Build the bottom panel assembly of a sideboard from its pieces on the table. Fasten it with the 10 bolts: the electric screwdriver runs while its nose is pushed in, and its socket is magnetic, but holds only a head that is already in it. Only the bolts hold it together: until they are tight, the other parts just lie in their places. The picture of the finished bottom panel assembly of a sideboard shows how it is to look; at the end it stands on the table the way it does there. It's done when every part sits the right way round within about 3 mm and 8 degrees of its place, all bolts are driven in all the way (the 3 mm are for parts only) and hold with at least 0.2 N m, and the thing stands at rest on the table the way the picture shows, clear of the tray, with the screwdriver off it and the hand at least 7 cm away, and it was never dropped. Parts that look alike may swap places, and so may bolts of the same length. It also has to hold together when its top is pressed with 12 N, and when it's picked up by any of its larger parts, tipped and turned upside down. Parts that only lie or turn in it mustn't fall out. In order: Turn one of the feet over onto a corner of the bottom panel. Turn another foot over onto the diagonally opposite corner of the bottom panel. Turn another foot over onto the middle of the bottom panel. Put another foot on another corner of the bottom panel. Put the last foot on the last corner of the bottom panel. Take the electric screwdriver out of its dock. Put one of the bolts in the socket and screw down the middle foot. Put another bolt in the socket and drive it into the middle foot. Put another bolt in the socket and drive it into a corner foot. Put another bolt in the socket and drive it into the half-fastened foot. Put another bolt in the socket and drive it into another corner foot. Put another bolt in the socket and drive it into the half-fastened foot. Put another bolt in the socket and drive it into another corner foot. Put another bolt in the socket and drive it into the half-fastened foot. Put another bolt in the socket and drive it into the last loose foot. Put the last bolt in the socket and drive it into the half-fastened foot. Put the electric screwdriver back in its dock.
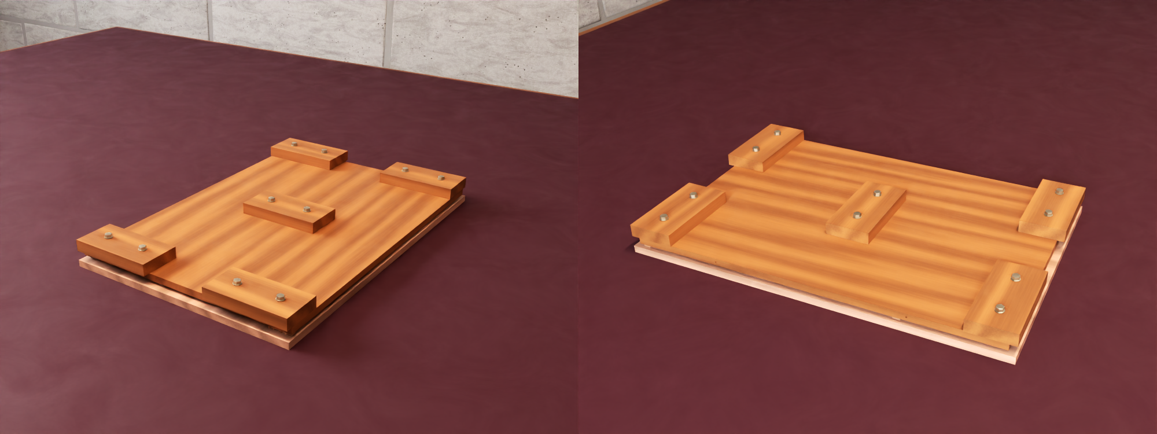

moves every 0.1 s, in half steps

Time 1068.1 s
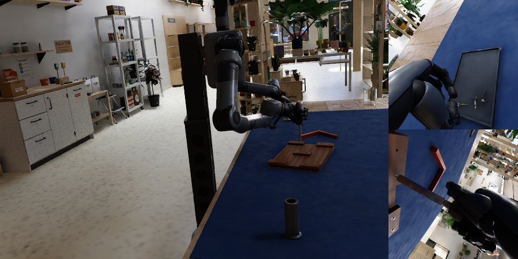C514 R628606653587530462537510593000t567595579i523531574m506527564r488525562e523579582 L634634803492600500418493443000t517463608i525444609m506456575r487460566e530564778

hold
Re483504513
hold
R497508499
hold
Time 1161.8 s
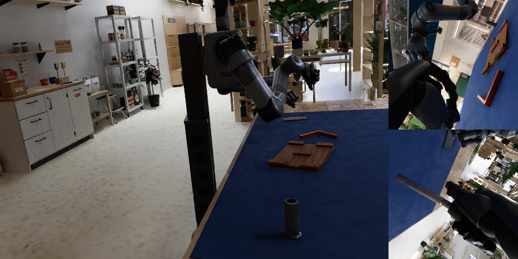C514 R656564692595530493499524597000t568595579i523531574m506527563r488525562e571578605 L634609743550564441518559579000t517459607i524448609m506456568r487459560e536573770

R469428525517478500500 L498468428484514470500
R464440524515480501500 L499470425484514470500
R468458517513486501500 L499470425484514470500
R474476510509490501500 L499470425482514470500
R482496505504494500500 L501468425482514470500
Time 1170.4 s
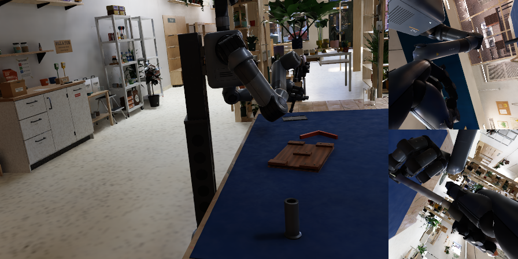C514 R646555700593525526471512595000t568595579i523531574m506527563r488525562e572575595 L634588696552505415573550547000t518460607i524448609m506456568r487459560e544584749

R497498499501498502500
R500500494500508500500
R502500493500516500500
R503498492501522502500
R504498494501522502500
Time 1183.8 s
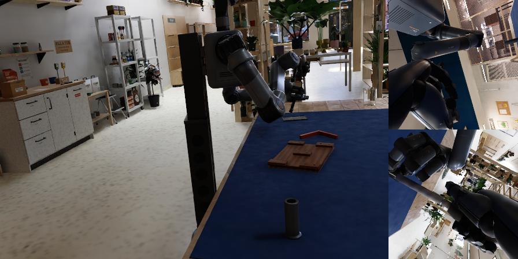C514 R646555699595525519478511597000t568595579i523531574m506527563r488525562e570577598 L635588696552505415573550547000t517459607i524448609m506456568r487459560e544584750

hold
hold
hold
hold
hold
hold
hold
hold
hold
hold
hold
Lt502497498
hold
hold
hold
hold
hold
hold
hold
hold
hold
hold
hold
hold
hold
hold
hold
hold
hold
hold
hold
hold
hold
hold
hold
hold
hold
hold
hold
hold
hold
hold
hold
hold
hold
hold
hold
hold
hold
hold
hold
hold
hold
hold
hold
hold
hold
hold
hold
hold
hold
hold
hold
hold
hold
hold
hold
hold
hold
hold
hold
hold
hold
hold
hold
hold
hold
hold
hold
hold
hold
hold
Lt503497498
hold
hold
hold
hold
hold
hold
hold
hold
hold
hold
hold
hold
hold
hold
hold
hold
hold
hold
hold
hold
hold
hold
hold
hold
hold
hold
hold
hold
hold
hold
hold
hold
hold
hold
Lt502496498
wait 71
Lt501496498
hold
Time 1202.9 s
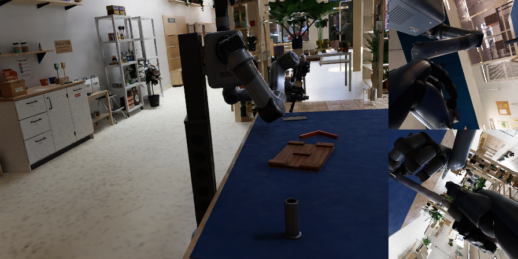C514 R646555699595525519478511597000t568595579i523531574m506527563r488525562e570577598 L635588696552505415573550547000t517459607i524448609m506456568r487459560e544584750

hold
hold
hold
hold
hold
hold
hold
hold
hold
hold
hold
hold
hold
hold
hold
hold
hold
hold
hold
hold
hold
hold
hold
hold
hold
hold
hold
hold
hold
hold
hold
hold
hold
hold
hold
hold
hold
hold
hold
hold
hold
hold
hold
hold
hold
hold
hold
hold
hold
hold
hold
hold
hold
hold
hold
hold
hold
hold
hold
hold
hold
hold
hold
hold
hold
hold
hold
hold
hold
hold
hold
Lt502497498
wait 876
Lt501499499i500501500
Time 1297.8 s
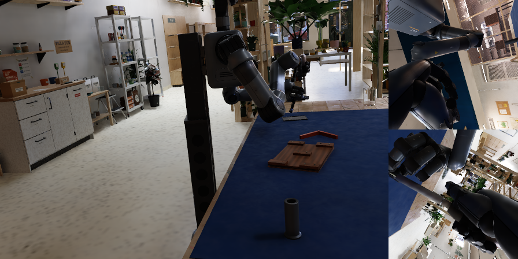C514 R646555699595525519478511597000t568595579i523531574m506527563r488525562e570577598 L635588696552505415573550547000t517459607i524448609m506456568r487459560e544584750

Lt500501500i500499500
hold
Lt500502500i500498500
Lt500503500i500497500
Lt500505500i500495500
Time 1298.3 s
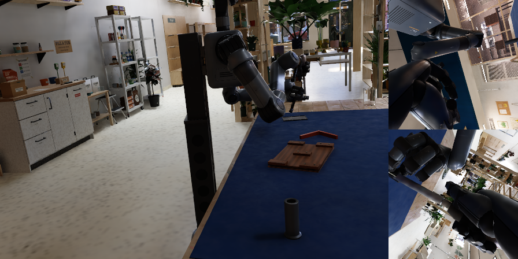C514 R646555699595525519478511597000t568595579i523531574m506527563r488525561e570577598 L635588696552505415573550547000t517462607i525446609m506456568r487459560e544584749

Lt500506500i501493500m500500503r500501503
Lm500500505r500501504
Lt500503501m500500505r500501505
Lt500502501m500500504
Li500499500r500500502
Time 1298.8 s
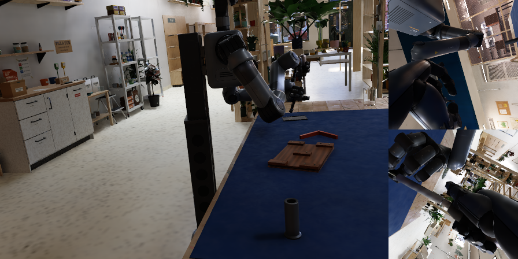C514 R646555699595525519478511597000t568595579i523531574m506527563r488525561e570577598 L635588696552505415573550547004t517468608i525439609m506456573r487460565e544584749

R497498499500498500500
Lm500500501r500500501
hold
R500500500
hold
hold
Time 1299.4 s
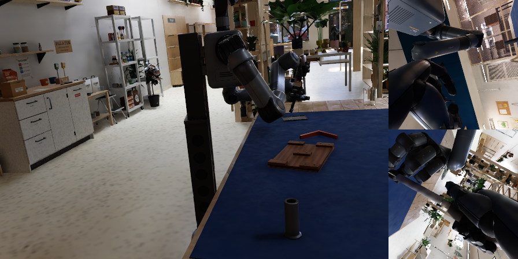C514 R646555699595525519477511597000t568595579i523531574m506527563r488525561e570577598 L635588696552505415573550547005t517469608i525439609m506456575r487460567e544584749

hold
R500496500
R500492500
R500484500 L497500503
R497474499e510498509 L495498508
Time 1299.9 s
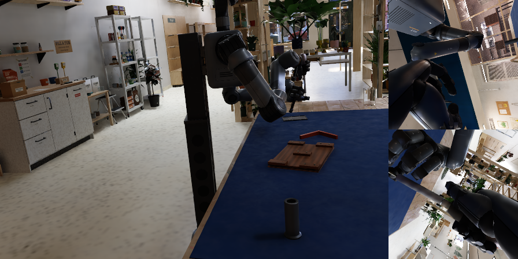C514 R646553699595525519477511597000t568595579i523531574m506527563r488525561e571577598 L634588697552505415573550547005t517469608i525439609m506456575r487460567e544584750

R497470499 L489498515
R498472501 L487496522
R498480501 L487498522
R498488501 L491498516
R498494501 L495500508
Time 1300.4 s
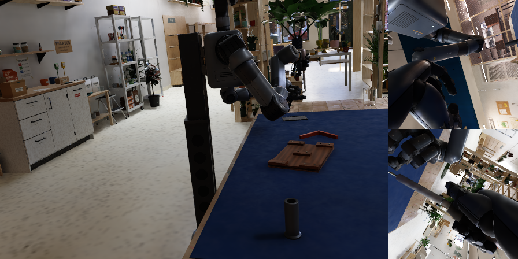C514 R646548699595525519477511597000t568595579i523531574m506527563r488525561e574576599 L631588702552505415573550547005t517469608i525439609m506456575r487460567e541584751

hold
hold
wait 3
R499498498
hold
B494500500
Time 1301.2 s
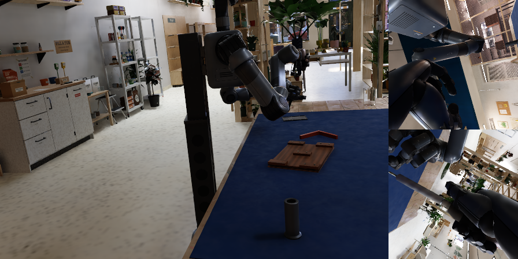C514 R646548699595525519477511597000t568595579i523531574m506527563r488525561e574576599 L631588702552505415573550547005t517469608i525439609m506456575r487460567e541584751

B480500500
B465500501
R484492504 L486494503 B457500502
R482492505 B460500502
B472500502
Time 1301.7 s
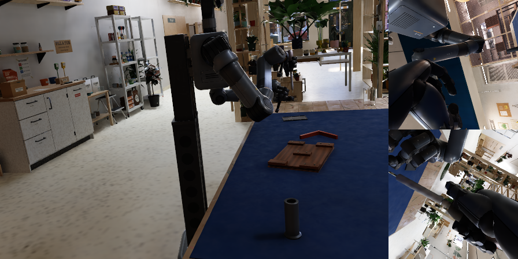C514 R627547700595525520477511597000t568595579i523531574m506527563r488525561e557576601 L613587703552505415573549547005t517469608i525439609m506456575r487460567e524583753

hold
R520508497
R518506495 L513506495
R502500495 L502500495
hold
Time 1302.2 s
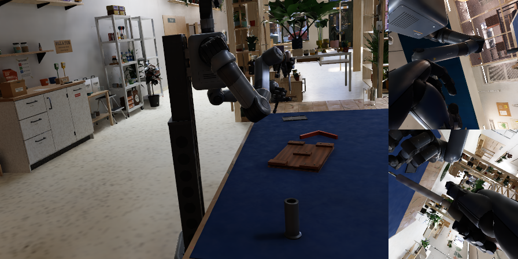C514 R628548700595525520477511597000t568595579i523531574m506527563r488525561e555576601 L613588703552505415572550547005t517469608i525439609m506456575r487460567e521584753

R489494500
hold
R505502502 L503502503
R503500501
hold
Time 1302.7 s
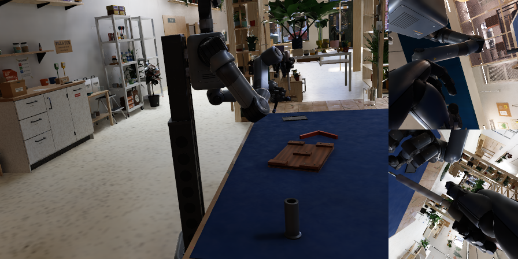C514 R627548700595525520477511597000t568595579i523531574m506527563r488525561e555576601 L612588703552505415572550547005t517469608i525439609m506456575r487460567e521584753

R496498500
hold
hold
hold
hold
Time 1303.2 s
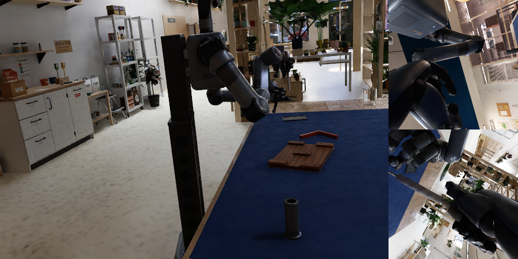C514 R626548700595525520477511597000t568595579i523531574m506527563r488525561e554576601 L612588703552505415573550547005t517469608i525439609m506456575r487460567e521584753

hold
hold
hold
hold
hold
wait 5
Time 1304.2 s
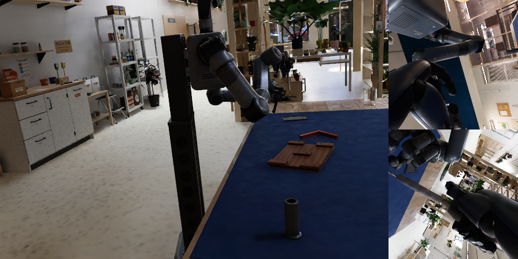C514 R626548700595525520477511597000t568595579i523531574m506527563r488525561e555576601 L612588703552505415573550547005t517469608i525439609m506456575r487460567e521584753

hold
hold
hold
hold
hold
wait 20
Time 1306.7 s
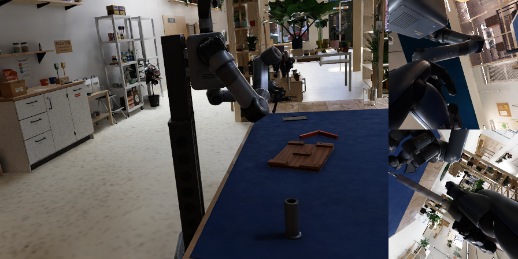C514 R626548700595525520477511597000t568595579i523531574m506527563r488525561e555576601 L612588703552505415573550547005t517469608i525439609m506456575r487460567e521584753

hold
hold
hold
hold
hold
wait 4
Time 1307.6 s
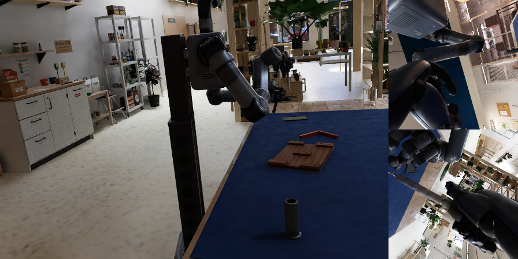C514 R626548700595525520477511597000t568595579i523531574m506527563r488525561e555576601 L612588703552505415573550547005t517469608i525439609m506456575r487460567e521584753

hold
hold
hold
hold
hold
hold
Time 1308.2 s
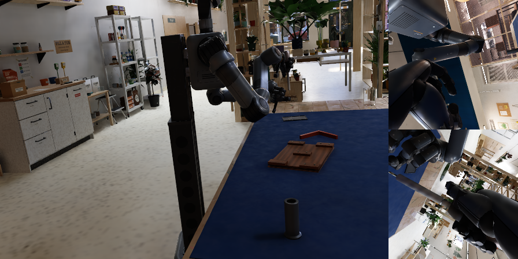C514 R626548700595525520477511597000t568595579i523531574m506527563r488525561e555576601 L612588703552505415573550547005t517469608i525439609m506456575r487460567e521584753

hold
hold
hold
hold
hold
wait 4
